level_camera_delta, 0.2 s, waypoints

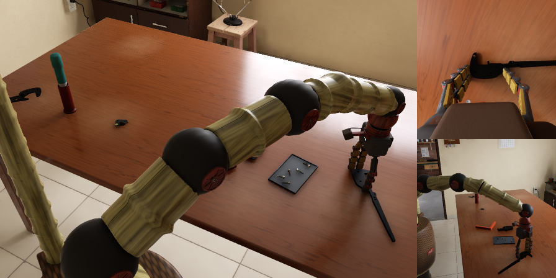R 467 883 867, -1 100 0, 3 0 -100, 84. Base. Camera 901, 0 65 76, 100 0 0

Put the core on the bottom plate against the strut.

R500490501500500500490
